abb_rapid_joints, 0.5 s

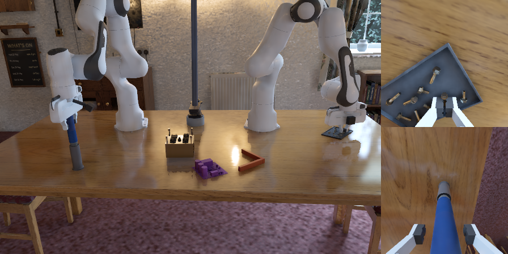R joints -7 5 -2 135 0 40 -99, 561 -438 196, 0 0 -100, 100 0 0, 56. L joints -52 24 -17 150 44 10 -95, 134 751 16, 0 0 -100, -30 95 0, 3. Camera 1678 177 585, -93 -12 -34, -11 99 -4
T_ROB_R: MoveAbsJ [-6.8,4.5,-2.1,135.2,0.2,40.0,-99.4], vmax, fine, tool0;
T_ROB_R: g_MoveTo 55.9;
T_ROB_L: MoveAbsJ [-52.4,23.9,-17.5,150.0,44.0,9.9,-94.7], vmax, fine, tool0;
T_ROB_L: g_MoveTo 3.0;

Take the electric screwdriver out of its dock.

T_ROB_R: MoveAbsJ [-6.7,4.6,-2.1,135.3,0.2,39.9,-98.8], vmax, fine, tool0;
T_ROB_R: g_MoveTo 7.6;
T_ROB_L: MoveAbsJ [-52.4,24.0,-17.4,150.0,44.1,9.9,-94.7], vmax, fine, tool0;
T_ROB_L: g_MoveTo 0.0;
